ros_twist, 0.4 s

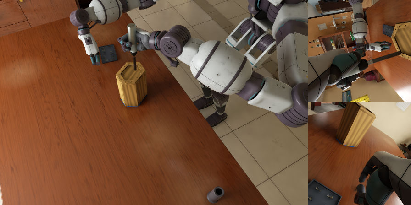R 826 -249 54, 0 3 -100, 15 99 3, 0, tips 24 44 133, 27 73 135, 9 54 93. L 791 78 399, 89 -23 -39, 27 96 3, 0, tips 83 -118 97, 31 -51 97, 8 -43 81. Base. Camera 962 710 1008, -26 -49 -83, -89 46 1

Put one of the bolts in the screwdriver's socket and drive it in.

right_twist: {linear: {x: -0.004, y: 0.014, z: -0.001}, angular: {x: -0.11, y: -0.10, z: 0.69}}
right_gripper: {position: 0.000}
right_thumb: {thumb_x: 0.000, thumb_y: 0.000, thumb_z: 0.000}
right_index: {index_x: 0.000, index_y: 0.000, index_z: 0.000}
right_middle: {middle_x: 0.000, middle_y: 0.000, middle_z: 0.000}
left_twist: {linear: {x: 0.000, y: 0.000, z: 0.000}, angular: {x: 0.00, y: 0.00, z: 0.00}}
left_gripper: {position: 0.000}
left_thumb: {thumb_x: 0.000, thumb_y: 0.000, thumb_z: 0.000}
left_index: {index_x: 0.000, index_y: 0.000, index_z: 0.000}
left_middle: {middle_x: 0.000, middle_y: 0.000, middle_z: 0.000}
cmd_vel: {linear: {x: 0.000, y: 0.000}, angular: {z: 0.000}}
